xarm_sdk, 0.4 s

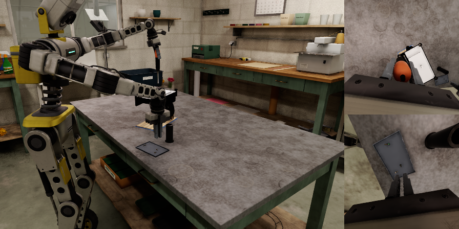R 509 -70 847, 0 0 -100, 81 59 0, 10. L 490 486 1165, 25 9 -97, 33 -95 0, 34. Base. Camera 567 -1196 1336, 1 95 -32, 100 -1 0
right.set_servo_cartesian([508.7, -69.7, 847.4, -180.0, -0.3, 125.9])
right.set_gripper_position(77)
left.set_servo_cartesian([490.4, 486.3, 1165.2, -179.8, -15.1, 19.0])
left.set_gripper_position(263)
base.move(0.0, 0.0, 0.0)

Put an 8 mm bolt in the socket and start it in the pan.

right.set_servo_cartesian([508.0, -70.6, 792.9, -179.9, -0.4, 126.4])
left.set_servo_cartesian([489.4, 486.1, 1150.1, -179.8, -15.1, 19.1])
left.set_gripper_position(186)
